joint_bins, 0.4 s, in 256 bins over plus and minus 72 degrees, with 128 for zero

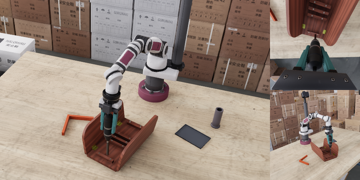R joints 9 55 41 -28 92 -28, 567 -86 201, 12 -2 -99, 14 99 0, 37. Camera 1606 226 1195, -79 -16 -59, -25 97 7

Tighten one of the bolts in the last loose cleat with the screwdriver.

134 125 135 131 122 124 88
